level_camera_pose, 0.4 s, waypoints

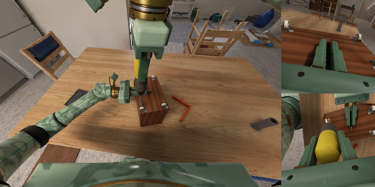R 0 170 198, -10 100 -2, -13 0 99, 37. L 18 369 284, 100 3 5, 5 0 -100, 9. Base. Head 0 54. Camera 563, 0 81 59, 100 0 0
R500542299490600498487500599037 L505592321600503505505500400009 B500500500 E500500

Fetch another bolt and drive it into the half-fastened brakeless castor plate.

R500544299490600499487500599000 L505592321600503505505500400010 E500499
